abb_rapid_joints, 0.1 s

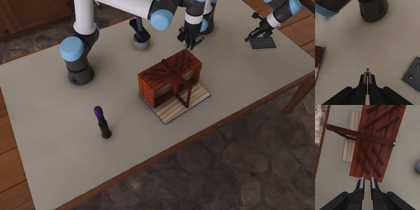R joints 44 12 89 101 90 114, 380 74 265, 0 -1 -100, -94 -34 0, 13. L joints -39 0 122 91 86 -33, 385 491 125, -35 -38 -86, -19 92 -33, 2. Camera 1093 -509 1119, -48 27 -83, 49 87 0
T_ROB_R: MoveAbsJ [44.0,11.8,89.2,101.3,90.0,114.0], vmax, fine, tool0;
T_ROB_R: g_MoveTo 13.0;
T_ROB_L: MoveAbsJ [-39.4,0.3,121.5,91.4,85.5,-33.2], vmax, fine, tool0;
T_ROB_L: g_MoveTo 1.7;

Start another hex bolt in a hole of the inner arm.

T_ROB_R: MoveAbsJ [45.4,16.9,81.5,99.3,89.9,93.9], vmax, fine, tool0;
T_ROB_L: MoveAbsJ [-37.3,3.6,117.6,80.2,77.8,-22.5], vmax, fine, tool0;
T_ROB_L: g_MoveTo 0.0;
